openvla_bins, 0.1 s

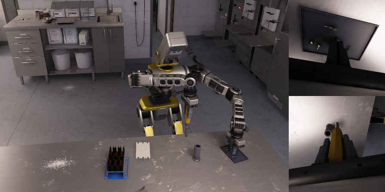R 239 99 1489, 0 87 49, -30 -47 83, 30. L 529 335 1622, -1 88 48, 34 45 -82, 3. Base. Camera 1864, 0 -87 -49

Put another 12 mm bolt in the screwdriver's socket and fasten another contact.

128 132 131 128 128 128 0 119 122 126 119 140 131 0 128 128 128
